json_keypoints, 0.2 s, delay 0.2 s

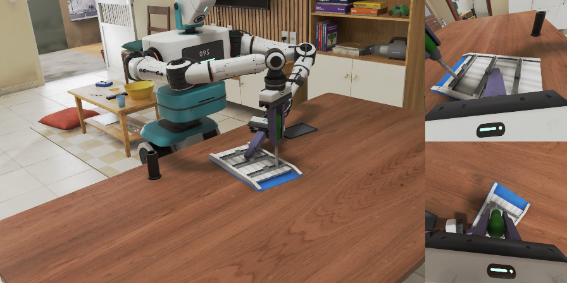R 572 -57 130, 0 -1 -100, 21 -98 1, 35. L 451 -75 29, 19 -87 -46, -98 -21 -1, 0. Base. Camera 1553 -1097 722, -73 57 -39, 64 77 -7
{"right": {"points": [571.6, -56.2, 250.0, 566.2, -30.4, 129.8, 577.8, -83.8, 130.2]}, "left": {"points": [427.5, 29.2, 84.9, 440.7, -76.8, 29.3, 460.3, -72.6, 29.5]}, "base": [0.0, 0.0, 0.000]}

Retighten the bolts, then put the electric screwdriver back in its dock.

{"right": {"points": [575.0, -33.8, 252.1, 573.5, -24.0, 132.1, 577.8, -43.6, 132.1]}, "left": {"points": [426.9, 29.8, 82.1, 439.9, -75.7, 25.5, 459.4, -71.4, 25.5]}, "base": [-0.1, 0.0, 0.000]}
